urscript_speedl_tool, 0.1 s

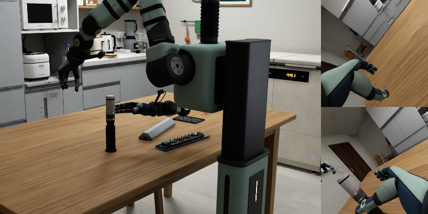R -146 402 1691, -64 -1 -77, -77 0 64, 81, tips 12 -10 103, 18 89 104, 3 89 105, -11 90 102. L -333 278 1508, 0 100 0, 77 0 -64, 55, tips 13 -6 104, 20 -73 105, 6 -73 105, -9 -34 55. Base. Camera 1326, 0 23 97, 100 -1 0

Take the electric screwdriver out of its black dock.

speedl(in_tool([0.000, 0.000, 0.000, 0.00, 0.00, 0.00]), a=5) # right
rq_move(0) # right
set_thumb([0.000, 0.000, 0.000]) # right
set_index([0.000, 0.000, 0.000]) # right
set_middle([0.000, 0.000, 0.000]) # right
set_ring([0.000, 0.000, 0.000]) # right
speedl(in_tool([0.000, 0.000, 0.000, 0.00, 0.00, 0.00]), a=5) # left
rq_move(81) # left
set_thumb([0.000, 0.000, 0.000]) # left
set_index([0.000, 0.000, 0.000]) # left
set_middle([0.000, 0.000, 0.000]) # left
set_ring([0.000, 0.000, 0.000]) # left
set_base([0.000, 0.000, 0.00])
